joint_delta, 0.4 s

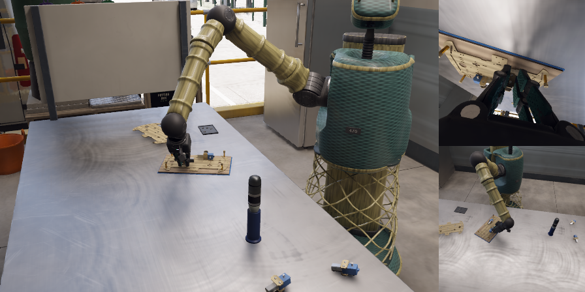R joints 143 35 -2 96 -45 -81 -14, 602 -569 61, -55 -18 -82, 34 -94 -2, 17. Torso joints 454. Base. Camera 1883 200 750, -83 -40 -39, -43 90 -1

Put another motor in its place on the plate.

R490500501497500506500483 B500500500
